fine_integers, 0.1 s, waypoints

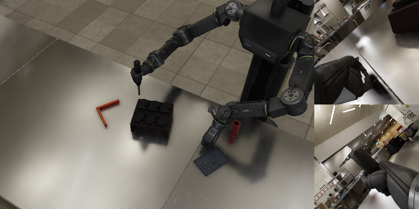R 712 -260 304, 64 76 7, 75 -64 13, 0, tips 29 53 86, 16 30 60, 5 29 60, -7 25 56, -18 24 54. L 585 71 12, 0 -9 -100, -99 -10 1, 0, tips 15 -34 90, 16 -44 91, 5 -37 57, -8 -35 51, -18 -33 46. Base. Camera 1361 515 1326, -45 -46 -76, -71 71 0
71188,-26005,30407,-16143,-8900,-18445,0,2945,5307,8608,1644,2971,5957,455,2853,5955,-740,2480,5627,-1789,2414,5428,58549,7132,1214,22835,-20590,967,0,1485,-3356,9028,1579,-4429,9149,540,-3682,5677,-830,-3479,5081,-1767,-3349,4601,0,0,0

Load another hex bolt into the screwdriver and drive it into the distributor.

71228,-25898,30450,-16225,-8863,-18363,0,2832,5478,8514,1753,3770,4755,387,3740,4845,-849,3664,4318,-1812,3417,3733,57614,6405,1181,26345,-16217,1137,0,1456,-3591,8910,1576,-4155,9035,537,-3691,5700,-839,-3484,4995,-1828,-3447,4522,-14,93,-9
